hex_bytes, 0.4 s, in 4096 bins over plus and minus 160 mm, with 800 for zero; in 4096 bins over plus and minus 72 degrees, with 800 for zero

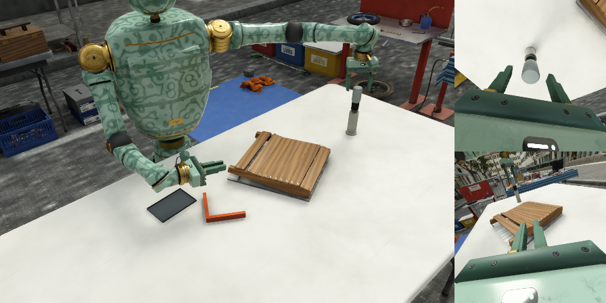R -66 751 1005, 91 11 40, 40 0 -91, 14. L 486 678 1387, 0 100 -1, -99 0 12, 70. Base. Camera 893, -3 57 82, 100 6 0

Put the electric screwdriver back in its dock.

800800800800800800DFB8008065CB8008008005CF800800800
